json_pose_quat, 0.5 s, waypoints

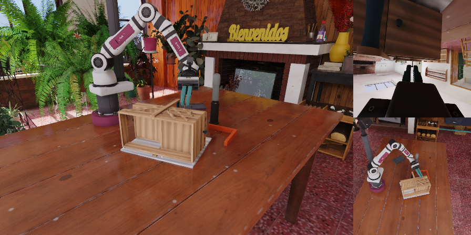R 465 65 181, 58 -74 -35, 79 61 2, 6. Camera 954 -446 395, -67 65 -36, 69 72 -1
{"arm": {"position": [0.465, 0.065, 0.181], "rotation": [0.516, 0.367, 0.734, -0.246], "gripper": 0.006}}

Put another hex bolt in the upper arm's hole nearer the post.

{"arm": {"position": [0.465, 0.064, 0.179], "gripper": 0.000}}
